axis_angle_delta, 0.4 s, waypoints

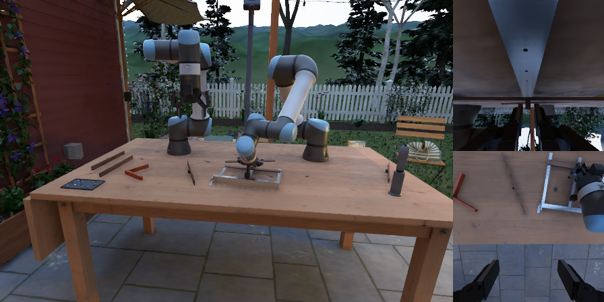R 607 -193 324, 0 1 -100, 0 100 1, 85. L 335 44 38, -81 11 -58, -13 -99 0, 18. Camera 1563 51 470, -95 -11 -28, -12 99 1

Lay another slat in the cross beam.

left position: -1.5 -0.1 3.4; rotation: -0.08 -0.31 -0.95 8.8; gripper: 2.2
